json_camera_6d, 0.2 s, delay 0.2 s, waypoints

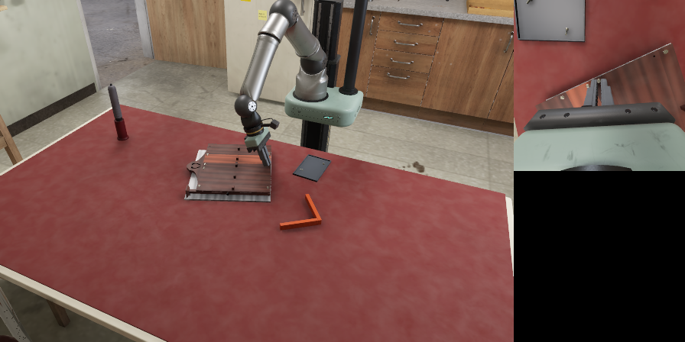R 35 -34 1430, 33 84 44, -38 54 -75, 6. Base. Camera 1616, 0 -81 -58
{"arm": {"position": [0.035, -0.034, 1.430], "rotation": [0.867, -0.080, -0.491, -0.376, 0.542, -0.751], "gripper": 0.006}, "base": [0.000, 0.000, 0.000]}

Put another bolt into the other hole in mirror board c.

{"arm": {"position": [0.035, -0.031, 1.432], "rotation": [0.868, -0.080, -0.490, -0.377, 0.537, -0.755], "gripper": 0.000}, "base": [0.000, 0.000, 0.000]}
